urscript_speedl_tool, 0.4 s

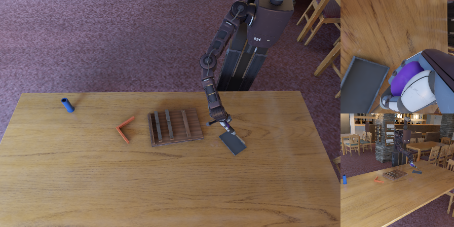R 353 1083 570, 55 70 -46, 10 49 87, 20, tips 14 22 105, 20 52 104, 6 57 105, -8 36 47, -18 35 43. Base. Camera 1180, 1 85 52, 100 -2 0

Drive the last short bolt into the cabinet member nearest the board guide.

speedl(in_tool([0.002, -0.004, -0.002, 0.02, -0.02, -0.05]), a=5)
rq_move(239)
set_thumb([0.000, 0.000, 0.000])
set_index([0.000, 0.000, 0.000])
set_middle([0.000, 0.000, 0.000])
set_ring([0.000, 0.000, 0.000])
set_little([0.000, 0.000, 0.000])
set_base([0.000, 0.000, 0.000])
